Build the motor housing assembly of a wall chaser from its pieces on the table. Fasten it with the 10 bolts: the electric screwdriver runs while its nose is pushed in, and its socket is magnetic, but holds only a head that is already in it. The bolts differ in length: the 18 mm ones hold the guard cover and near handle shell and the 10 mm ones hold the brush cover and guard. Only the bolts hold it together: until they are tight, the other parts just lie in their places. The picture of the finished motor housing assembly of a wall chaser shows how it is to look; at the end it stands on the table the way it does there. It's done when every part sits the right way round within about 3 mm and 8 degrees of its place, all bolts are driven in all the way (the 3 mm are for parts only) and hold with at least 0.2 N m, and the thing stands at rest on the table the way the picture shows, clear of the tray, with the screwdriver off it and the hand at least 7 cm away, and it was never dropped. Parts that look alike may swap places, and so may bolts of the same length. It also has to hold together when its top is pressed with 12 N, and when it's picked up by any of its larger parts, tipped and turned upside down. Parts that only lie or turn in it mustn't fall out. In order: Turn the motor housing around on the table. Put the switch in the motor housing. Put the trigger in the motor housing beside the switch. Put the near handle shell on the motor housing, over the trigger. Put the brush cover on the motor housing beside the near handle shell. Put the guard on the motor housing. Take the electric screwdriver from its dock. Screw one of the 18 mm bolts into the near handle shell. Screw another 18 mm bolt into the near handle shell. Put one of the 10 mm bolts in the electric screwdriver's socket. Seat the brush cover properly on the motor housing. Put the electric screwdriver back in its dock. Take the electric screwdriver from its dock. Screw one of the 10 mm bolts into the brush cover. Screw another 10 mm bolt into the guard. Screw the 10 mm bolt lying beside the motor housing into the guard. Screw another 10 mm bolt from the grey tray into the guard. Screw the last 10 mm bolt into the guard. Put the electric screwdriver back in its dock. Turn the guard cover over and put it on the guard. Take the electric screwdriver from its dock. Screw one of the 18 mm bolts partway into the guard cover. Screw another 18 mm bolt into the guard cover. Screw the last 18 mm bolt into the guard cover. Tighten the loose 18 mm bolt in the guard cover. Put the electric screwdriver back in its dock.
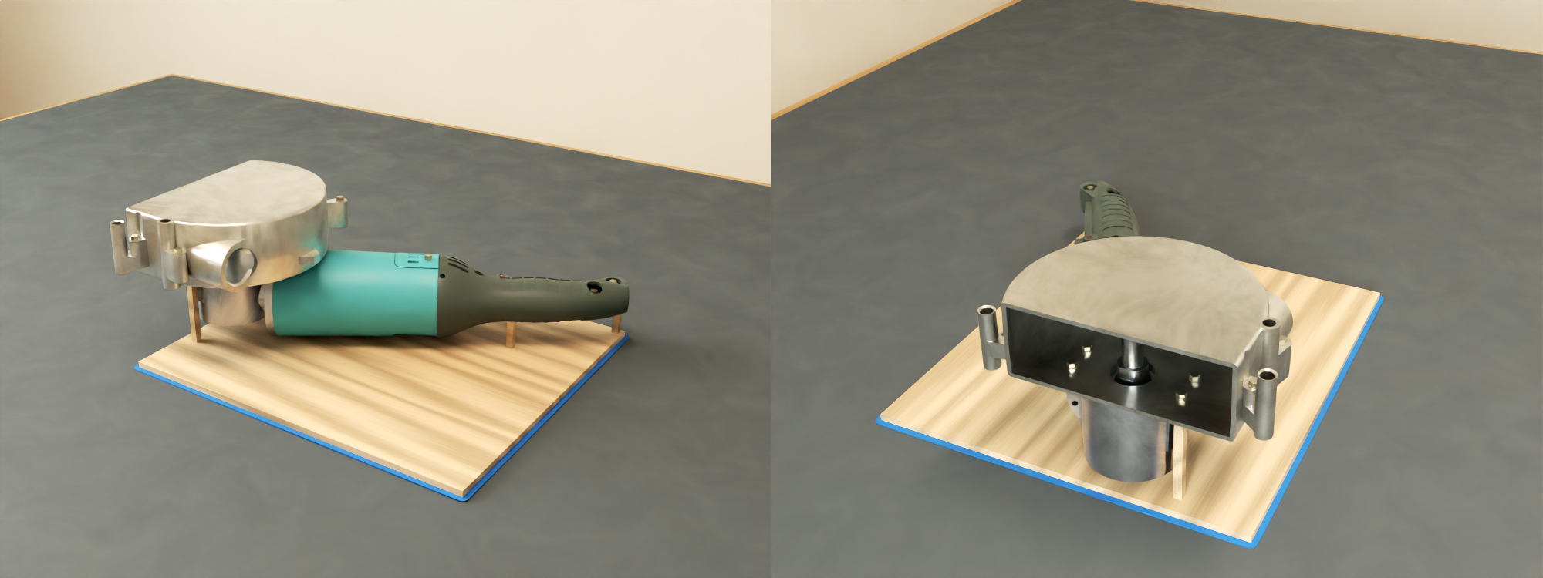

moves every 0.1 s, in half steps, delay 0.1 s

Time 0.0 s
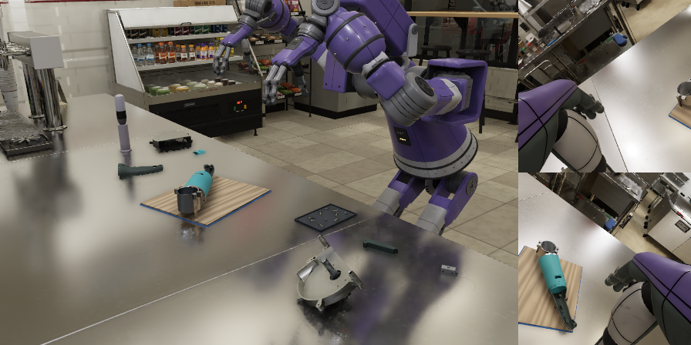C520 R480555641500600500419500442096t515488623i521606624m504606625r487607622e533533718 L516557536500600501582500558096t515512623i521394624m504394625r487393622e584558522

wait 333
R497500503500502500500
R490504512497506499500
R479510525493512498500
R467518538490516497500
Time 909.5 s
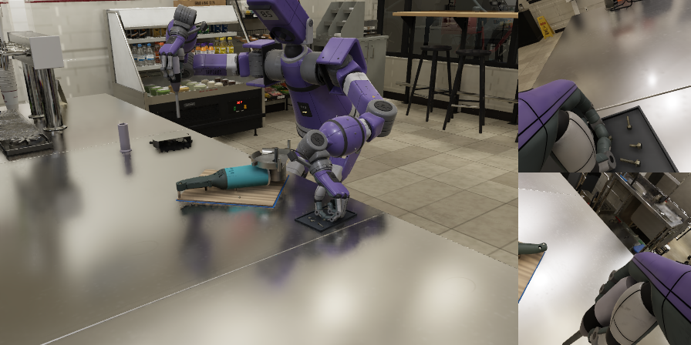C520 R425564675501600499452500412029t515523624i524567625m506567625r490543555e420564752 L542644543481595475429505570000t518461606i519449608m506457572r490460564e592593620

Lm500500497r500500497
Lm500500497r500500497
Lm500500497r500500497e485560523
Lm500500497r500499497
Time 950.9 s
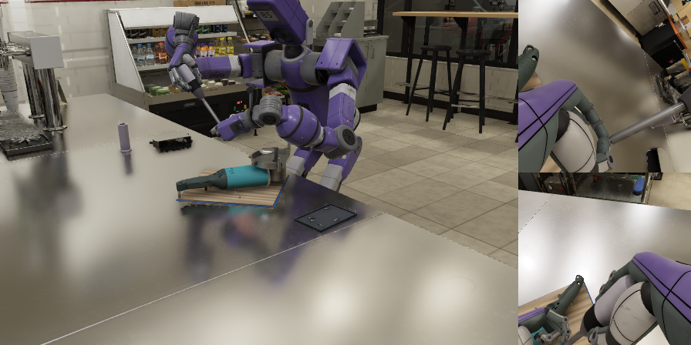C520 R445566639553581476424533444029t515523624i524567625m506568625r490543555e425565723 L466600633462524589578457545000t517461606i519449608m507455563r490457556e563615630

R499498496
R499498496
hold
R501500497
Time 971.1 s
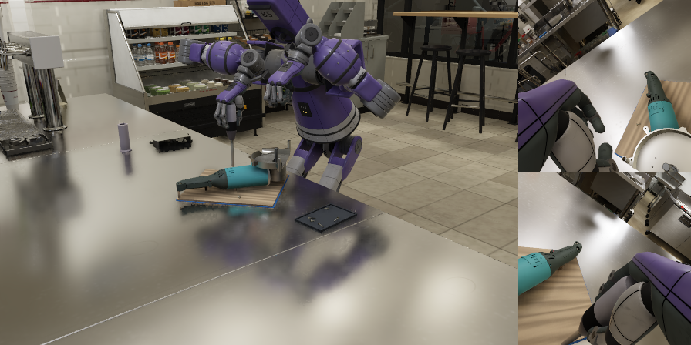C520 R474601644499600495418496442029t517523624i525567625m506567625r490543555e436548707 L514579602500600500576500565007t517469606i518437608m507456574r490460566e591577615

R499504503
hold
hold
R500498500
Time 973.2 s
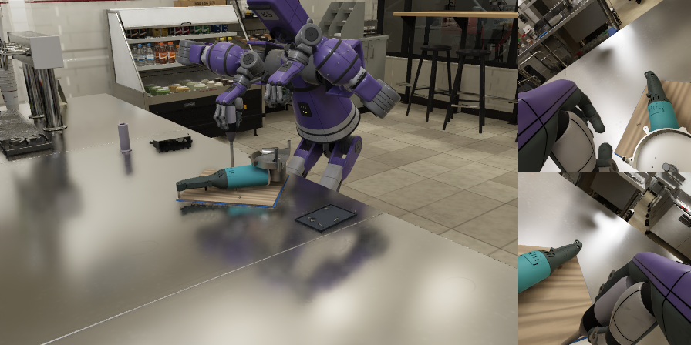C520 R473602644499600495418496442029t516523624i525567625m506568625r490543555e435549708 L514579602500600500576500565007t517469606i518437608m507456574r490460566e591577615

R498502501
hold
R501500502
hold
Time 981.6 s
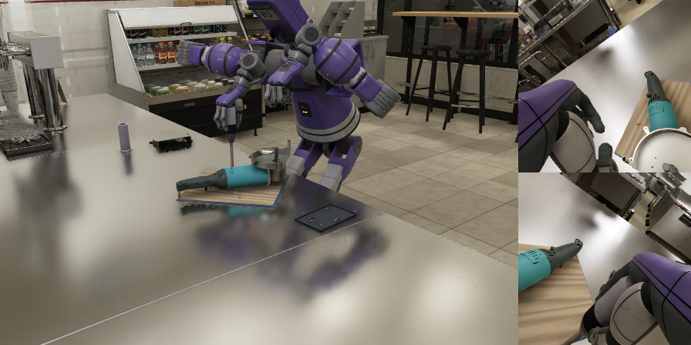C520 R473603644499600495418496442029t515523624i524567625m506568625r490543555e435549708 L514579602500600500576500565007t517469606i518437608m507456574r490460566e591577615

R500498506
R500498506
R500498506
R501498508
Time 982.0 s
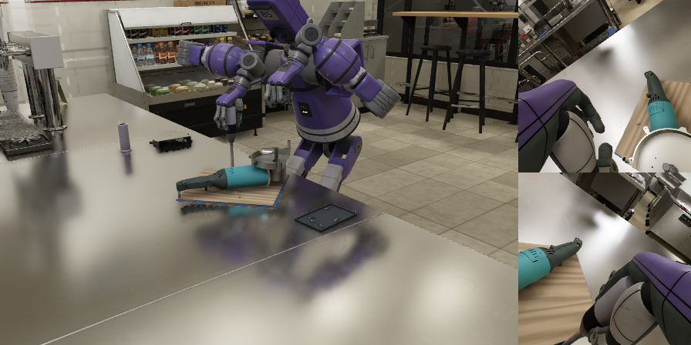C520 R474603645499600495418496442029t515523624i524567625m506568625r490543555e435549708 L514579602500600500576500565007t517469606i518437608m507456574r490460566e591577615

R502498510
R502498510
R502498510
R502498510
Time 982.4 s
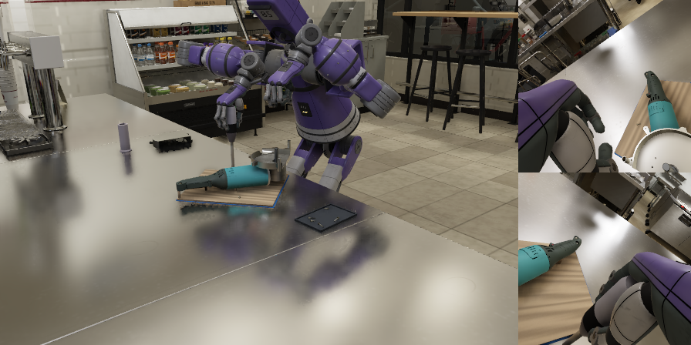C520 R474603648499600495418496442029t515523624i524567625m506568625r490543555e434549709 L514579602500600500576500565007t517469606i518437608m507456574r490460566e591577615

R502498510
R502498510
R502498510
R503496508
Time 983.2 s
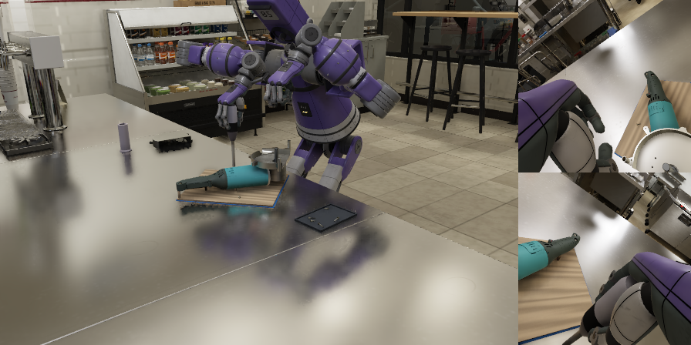C520 R474603651499600495418496442029t515523624i524567625m506568625r490543555e434549710 L514579602500600500576500565007t517469606i518437608m507456574r490460566e591577615

R501488496
R501486497
R500486500
R499486498
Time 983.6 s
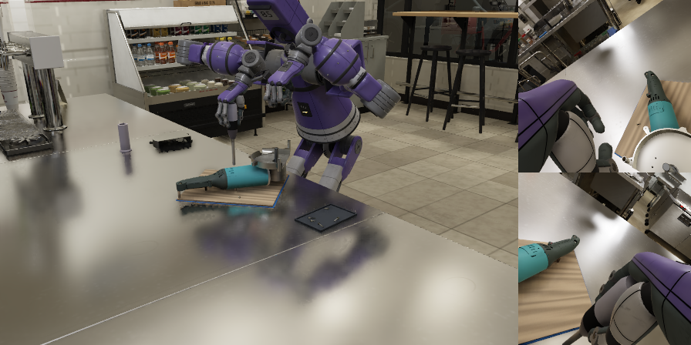C520 R475601650499600495418496442029t515523624i524567625m506568625r490543555e434548710 L514579602500600500576500565007t517469606i518437608m507456574r490460566e591577615

R499488498
hold
hold
hold
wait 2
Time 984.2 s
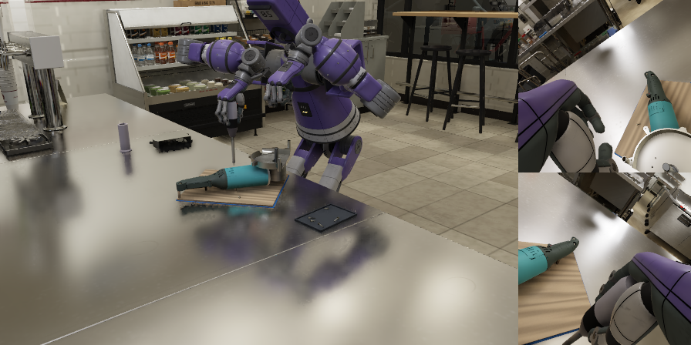C520 R474600650499600495418496442029t515523624i524567625m506568625r490543555e434548710 L514579602500600500576500565007t517469606i518437608m507456574r490460566e591577615

hold
hold
hold
hold
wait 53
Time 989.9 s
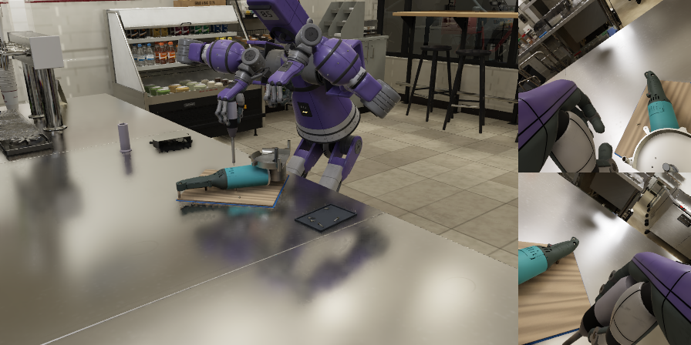C520 R474600650499600495418496442029t515523624i524567625m506568625r490543555e434548710 L514579602500600500576500565007t517469606i518437608m507456574r490460566e591577615

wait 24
R500494500 L504502492501498502500i500501500
R500486500 L509508473503492503500t501496498i501505498m500500499r500500499
R500472500e504476505 L518518451505484507500t501491496i501509496m500500497r500500497
R502456499e509454512 L525528433505478509500t501488495i502511495
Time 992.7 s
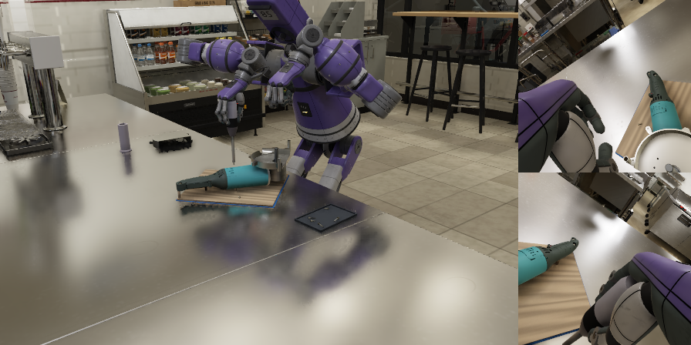C520 R474598650499600495418496442029t515523624i524567625m506568625r490543555e434545711 L515580598498600502573500569003t518466605i518440607m507456573r490460565e594578616

R502440499e512444515 L529536421508476510500t499503502i499497502m500500502r500500501
R501424497500498500500 L533540416508474510500m500500502
R498420484500490500500 L540538411506472511500t500507503m499500502
R497442458502474499500 L540538411508472510500r500500501
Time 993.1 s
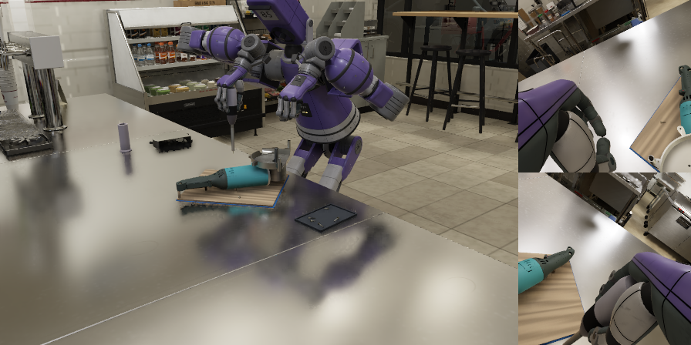C520 R475586649499600495419496442029t515523624i524567625m506568625r490543555e436537713 L520587583491599506561500580001t517465606i518441607m507457573r490460565e600580618

R496460436500462500500 L536534408508472510500m500500501
R497482422500454500500 L532534412506472511500
R498496418500450500500 L530532414506472511500
R499498415498448501500 L530534414508472510500
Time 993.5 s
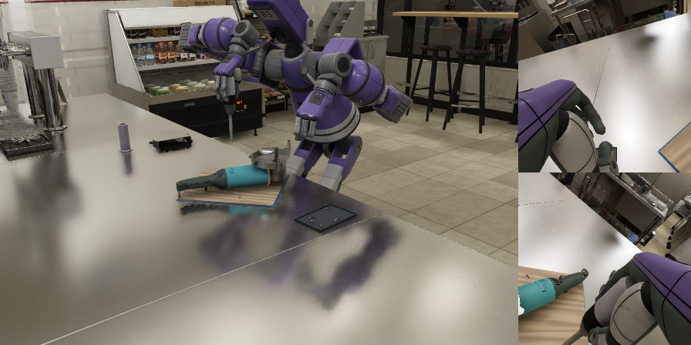C520 R474577635501600496440497420029t515523624i524567625m506568625r490543555e437539711 L529595561481598510540499591004t518467606i518439608m506457574r490460566e601583619

R500498413497446499500 L528544415506472511500
R497498411497446499500 L526564425505476509500
R494500415499448498500 L521582441505480507500
R495502417497450499500 L508594465501488504500e496526508
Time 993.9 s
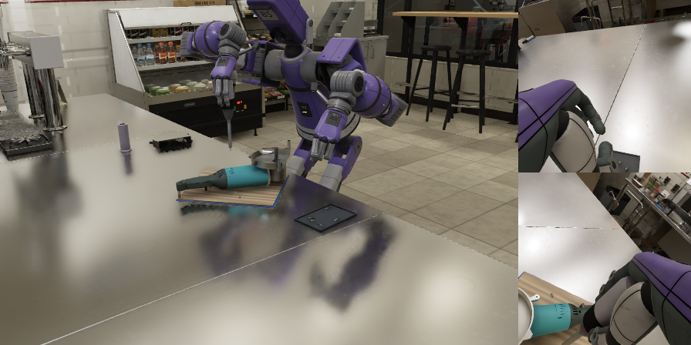C520 R474577618502600497471497404029t515523624i524567625m506568625r490543555e438544706 L535605546473596511524496597005t518467606i518439608m506457574r490460566e598585619

R498508424498452501500 L503600484501492502500
R500516441498462501500 L499598496
R501522461497476499500 L496584501
R501520480497488499500 L497568503
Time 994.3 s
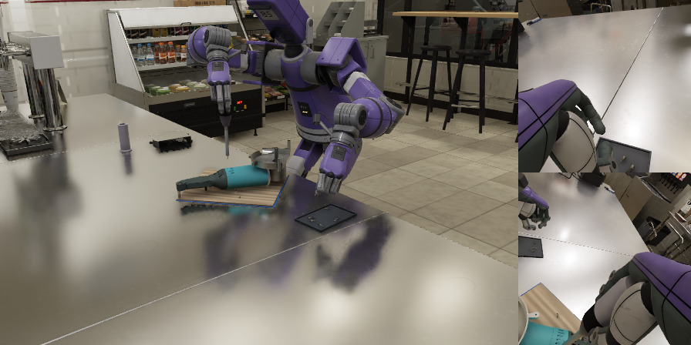C520 R473579603503600498504498400029t515523624i524567625m506568625r490543555e445549696 L536625541470595511518494598005t518467606i518439608m506457574r490460566e597592620

R501514496 L500544500
L500520500
R501502502
R499502503
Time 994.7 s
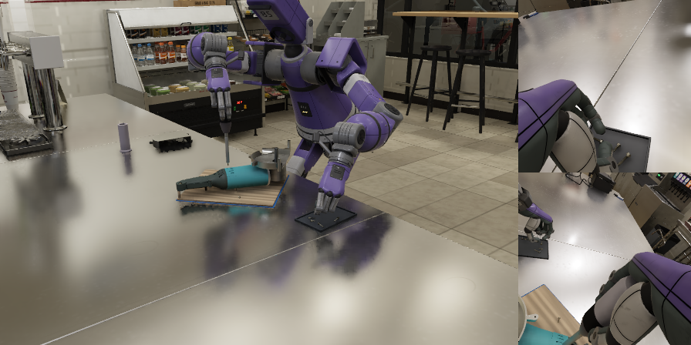C520 R473582600504600497509496400029t515523624i524567625m506568625r490543555e446552695 L536636541470595511518495598005t518467606i518439608m506457574r490460566e596596622

hold
hold
hold
hold
R500498500
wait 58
Rt503530490
hold
hold
hold
hold
hold
hold
hold
hold
hold
hold
hold
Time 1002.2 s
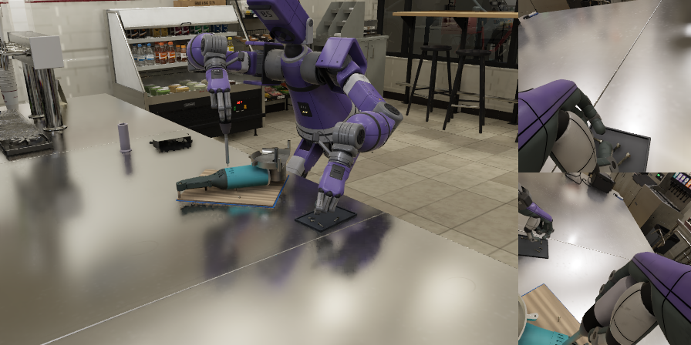C520 R473583600504600497509496400029t515523624i524567625m506568625r490543555e445553695 L535636541470595510518495598005t518467606i518439608m506457574r490460566e596596622

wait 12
R500498500
R499500498
R497502499
R497502499
R498500501
hold
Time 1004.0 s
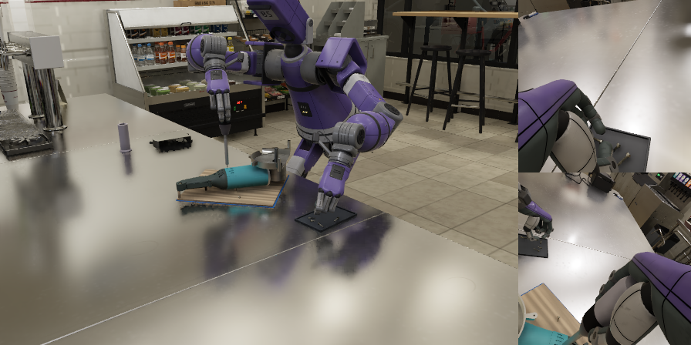C520 R473584600504600497509496400029t515523624i524567625m506568625r490543555e445553695 L535636541470595510518495598005t518467606i518439608m506457574r490460566e596596622

hold
hold
Rt504530490
hold
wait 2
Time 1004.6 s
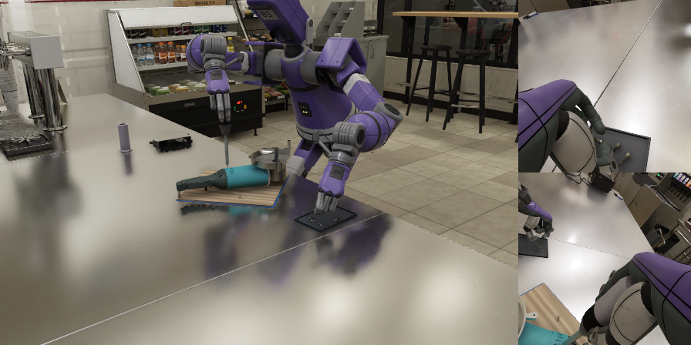C520 R473584600504600497509496400029t516523624i524567625m506568625r490543555e445553695 L535636541470595510518495598005t518467606i518439608m506457574r490460566e596596622

Rt502530490
hold
hold
hold
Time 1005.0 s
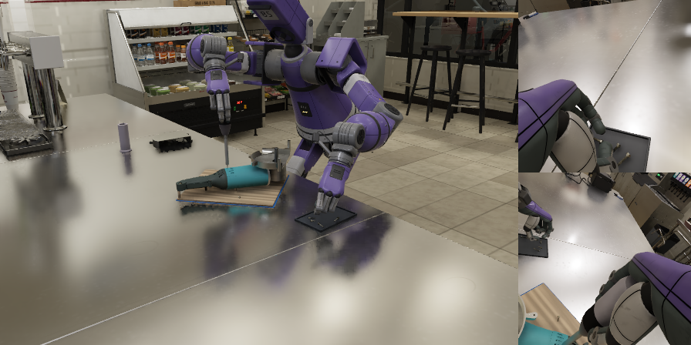C520 R473584600504600497509496400029t515523624i524567625m506568625r490543555e445553695 L535636541470595510518495598005t518467606i518439608m506457574r490460566e596596622

hold
hold
hold
hold
hold
R498498501
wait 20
R500498500
hold
R501500502
hold
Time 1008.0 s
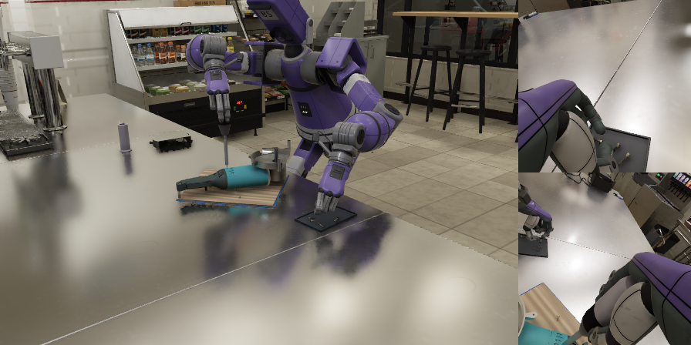C520 R472584600504600497509496400029t515523624i524567625m506568625r490543555e445553695 L535636541470595510518495598005t518467606i518439608m506457574r490460566e596596622

R498500501
R498500501
R500500500
R500500500
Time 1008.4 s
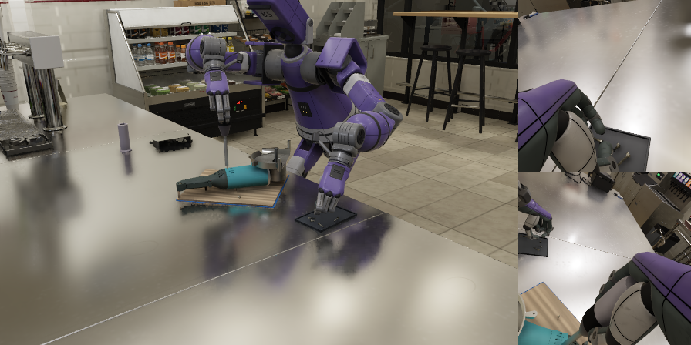C520 R472585600504600497509496400029t515523624i524567625m506568625r490543555e445554695 L535636541470595510518495598005t518467606i518439608m506457574r490460566e596596622

R502500499
hold
hold
R500498500
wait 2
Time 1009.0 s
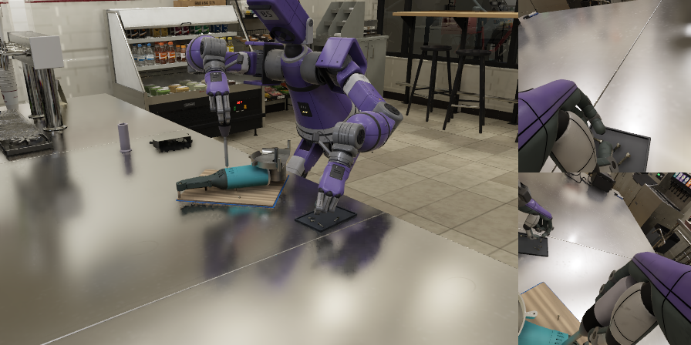C520 R472585600504600497509497400029t515523624i524567625m506568625r490543555e445554695 L535636541470595510518495598005t518467606i518439608m506457574r490460566e596596622

hold
hold
hold
hold
Rt502529490
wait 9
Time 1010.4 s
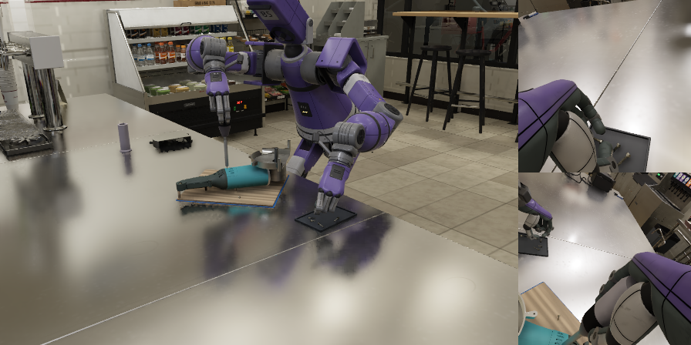C520 R472585600504600497509496400029t515523624i524567625m506568625r490543555e445554695 L535636541470595510518495598005t518467606i518439608m506457574r490460566e596596622

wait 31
Rt503530490
hold
hold
hold
hold
hold
hold
hold
R499498503
hold
hold
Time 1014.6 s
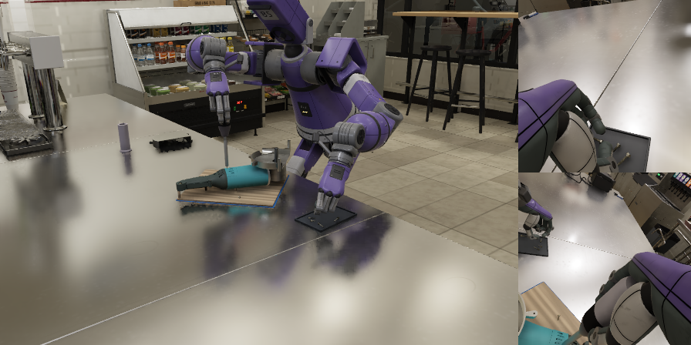C520 R472585600504600497509496400029t515523624i524567625m506568625r490543555e445554695 L535636541470595510518495598005t518467606i518439608m506457574r490460566e596596622

hold
R501498502
R499498504
hold
R501498502
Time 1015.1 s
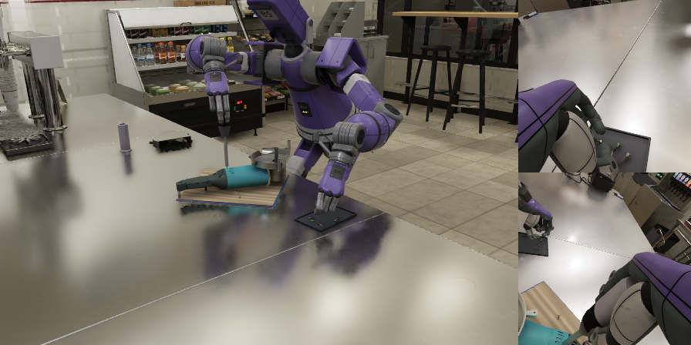C520 R472585601504600497509496400029t515523624i524567625m506568625r490543555e444554696 L535636541470595510518495598005t518467606i518439608m506457574r490460566e596596622

hold
R501498502
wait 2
R500498500
hold
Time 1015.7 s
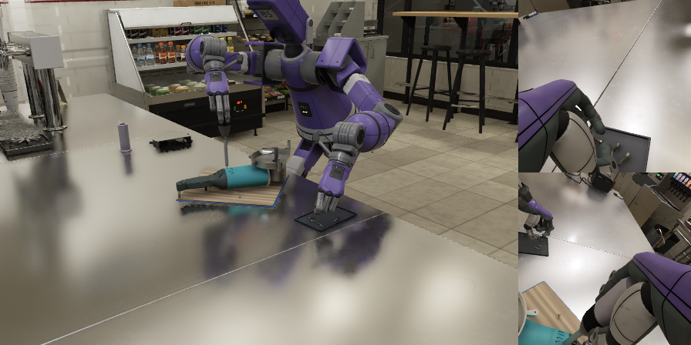C520 R472585601504600497509496400029t515523624i524567625m506568625r490543555e444554696 L535636541470595510518495598005t518467606i518439608m506457574r490460566e596596622

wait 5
Rt504530490
hold
hold
hold
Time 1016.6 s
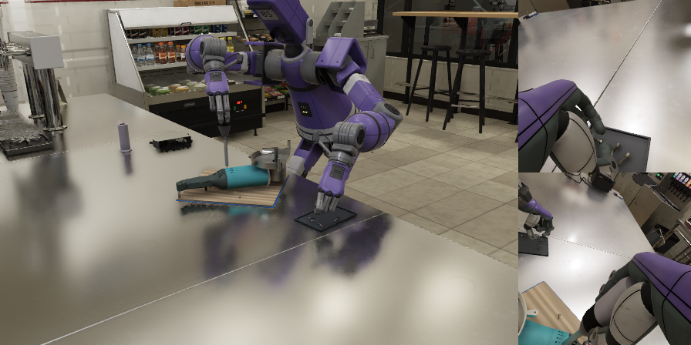C520 R472585601504600497509496400029t516523624i524567625m506567625r490543555e444554696 L535636541470595510518495598005t518467606i518439608m506457574r490460566e596596622

Rt503530490
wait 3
Rt502530490
hold
hold
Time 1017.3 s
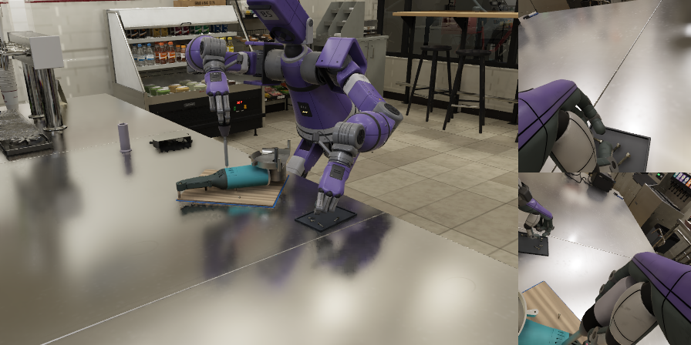C520 R472585601504600497509496400029t515523624i524567625m506567625r490543555e444554696 L535636541470595510518495598005t518467606i518439608m506457574r490460566e596596622

hold
hold
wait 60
R501498502e499492503
R499498504
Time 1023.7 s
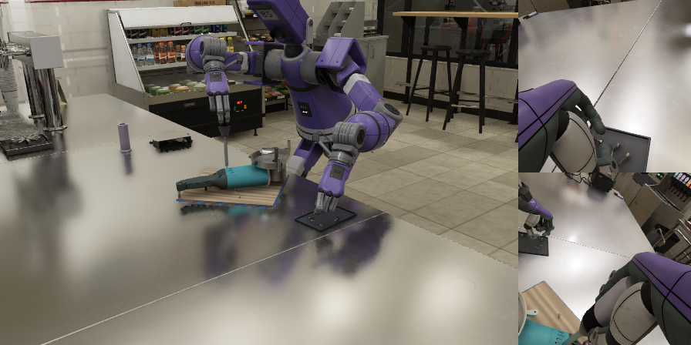C520 R472585601504600497509497400029t515523624i524567625m506567625r490543555e444554696 L535636541470595511518495598005t518467606i518439608m506457574r490460566e596596622

R499496504
hold
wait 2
R500498500
R501498497
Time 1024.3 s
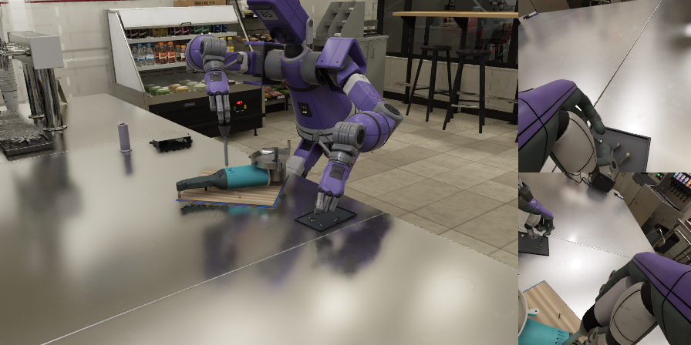C520 R472585601504600497509496400029t515523624i524567625m506567625r490543555e444553696 L535636541470595510518495598005t518467606i518439608m506457574r490460566e596596622

hold
R500496500
hold
hold
R500498500
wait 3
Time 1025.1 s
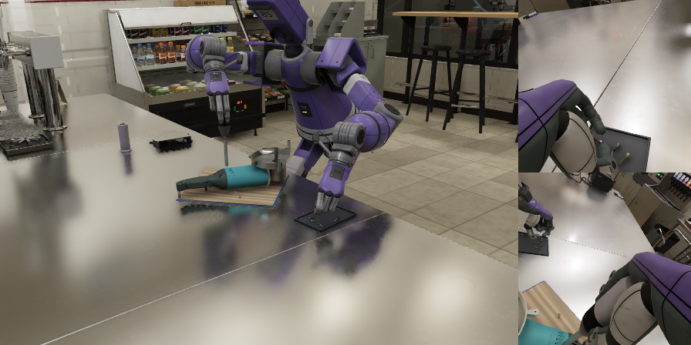C520 R472585601504600497509496400029t515523624i524567625m506567625r490543555e444553696 L535636541470595510518495598005t518467606i518439608m506457574r490460566e596596622

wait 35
Rm500487495
hold
hold
hold
hold
hold
hold
hold
hold
hold
hold
hold
hold
hold
hold
hold
hold
R502498499
hold
R500500500
hold
hold
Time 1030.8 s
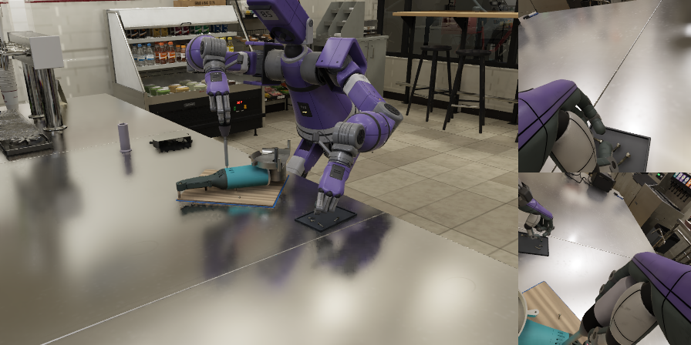C520 R472586601504600497509497400029t515523624i524567625m506567625r490543555e444554696 L535636541470595510518495598005t518467606i518439608m506457574r490460566e596596622

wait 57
R501498502
hold
R499500503
R500500500
hold
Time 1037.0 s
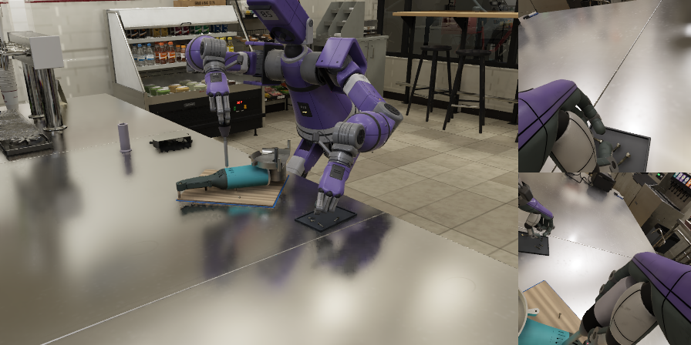C520 R472586601504600497509496400029t515523624i524567625m506567625r490543555e444554696 L535636541470595510518495598005t518467606i518439608m506457574r490460566e596596622

hold
R500498500
hold
hold
hold
hold
hold
R500498500
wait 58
Ri498484495
hold
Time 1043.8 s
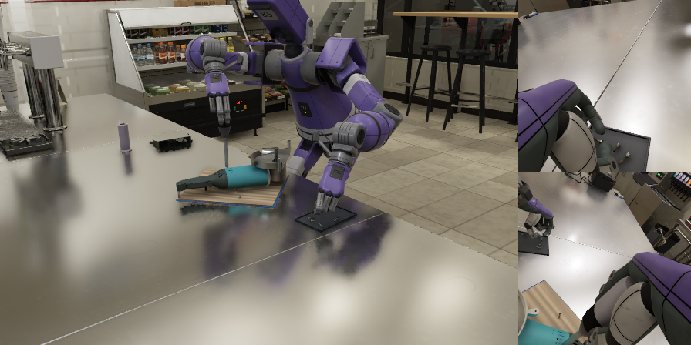C520 R472586601504600497509497400029t515523624i524567625m506567625r490543555e444554696 L535636541470595510518495598005t518467606i518439608m506457574r490460566e596596622

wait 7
Rt503530491
hold
hold
Rt504530490
hold
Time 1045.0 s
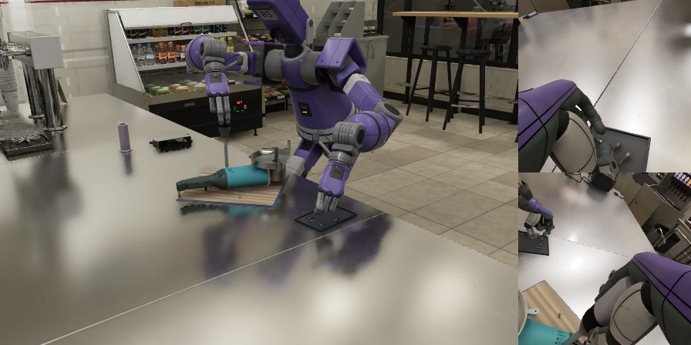C520 R472586601504600497509497400029t515523625i524567625m506567625r490543555e444554696 L535636541470595510518495598005t518467606i518439608m506457574r490460566e596596622

hold
Rt503530490
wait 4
R500504500
R500510500
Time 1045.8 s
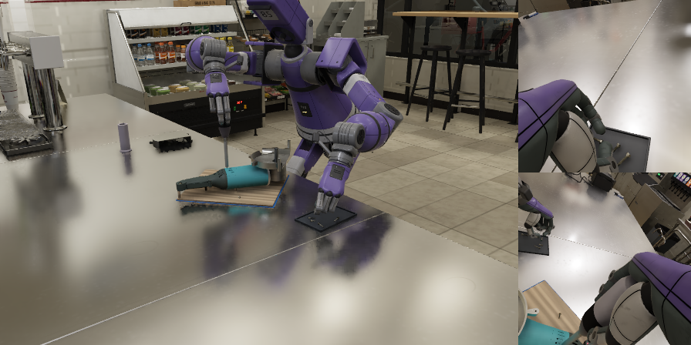C520 R472586601504600497509497400029t516523625i524567625m506567625r490543555e444554696 L535636541470595510518495598005t518467606i518439608m506457574r490460566e596596622

R501514502
R500514500
hold
hold
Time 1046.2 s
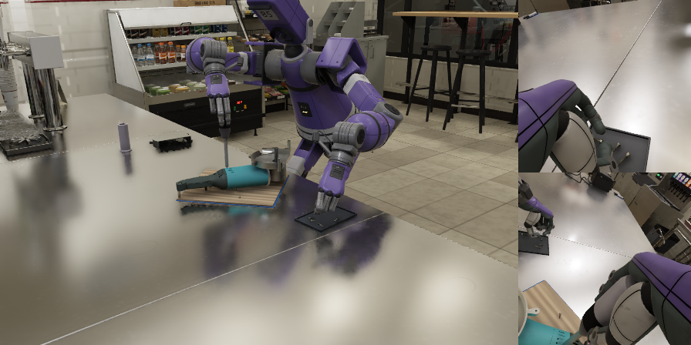C520 R472587601504600496509496400029t516523624i525567625m506567625r490543555e444555696 L536636541470595510518495598005t518467606i518439608m506457574r490460566e596596622

R500512500
hold
R498512501
R498512501
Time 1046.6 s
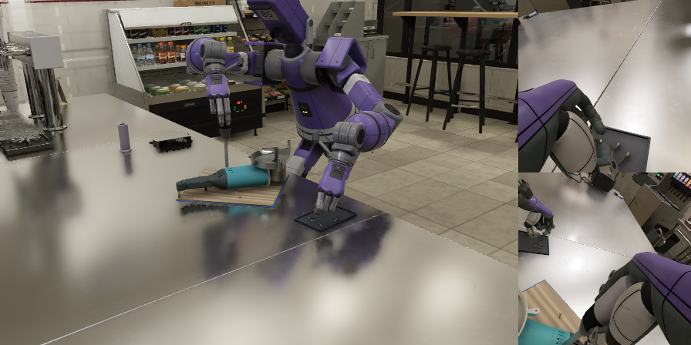C520 R472587601504600496509496400029t516523624i525567625m506567625r490543555e444555696 L536636541470595510518495598005t518467606i518439608m506457574r490460566e596596622

hold
R500512500
hold
R500514500
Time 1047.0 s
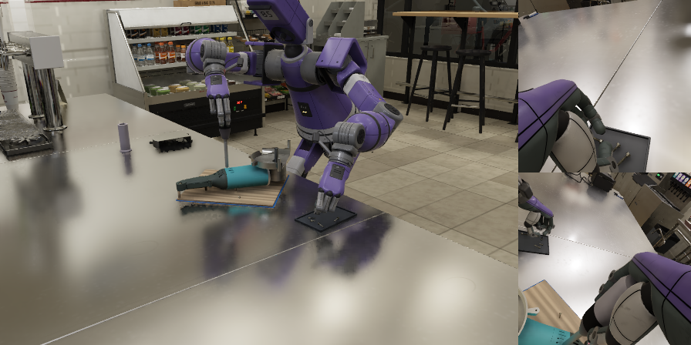C520 R472588601504600496509496400029t516523624i525567625m506567625r490543555e444555696 L536636541470595510518495598005t518467606i518439608m506457574r490460566e596596622

hold
hold
hold
hold
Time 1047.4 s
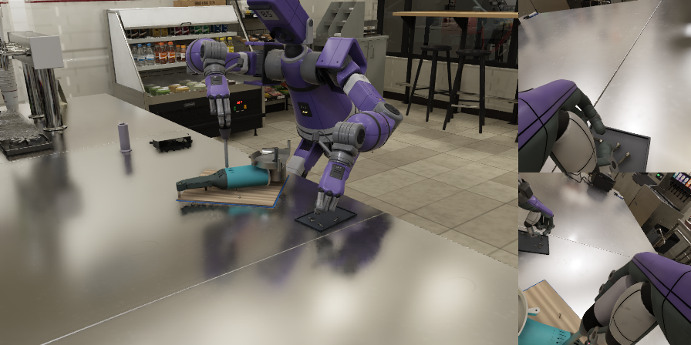C520 R472588601504600496509496400029t516523624i525567625m506567625r490543555e444555696 L536636541470595510518495598005t518467606i518439608m506457574r490460566e596596622

hold
Rt502529490
hold
R500514500
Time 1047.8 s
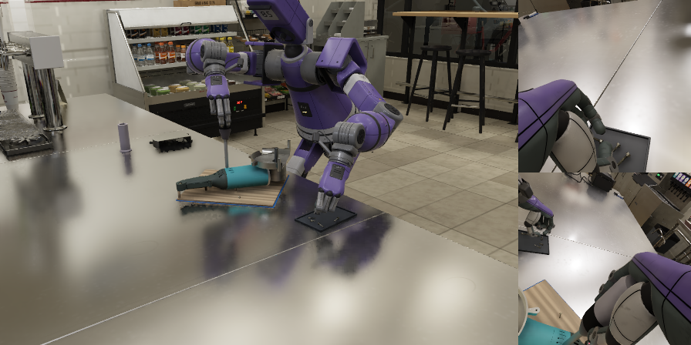C520 R472588601504600496509496400029t515523624i525567625m506567625r490543555e444555696 L536636541470595510518495598005t518467606i518439608m506457574r490460566e596596622

hold
hold
hold
hold
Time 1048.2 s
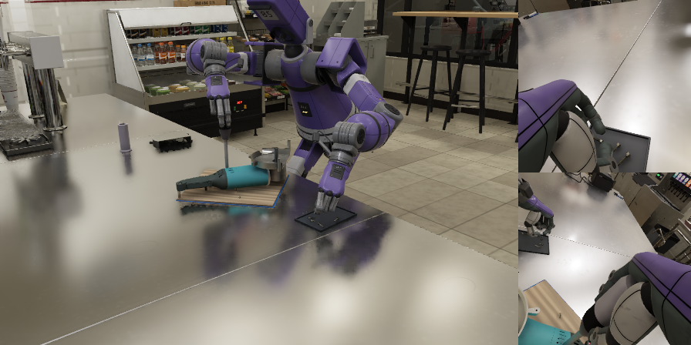C520 R472588601504600496509496400029t515523624i525567625m506568625r490543555e444555696 L536636541470595510518495598005t518467606i518439608m506457574r490460566e596596622

R498514501
hold
Rt503529491
hold
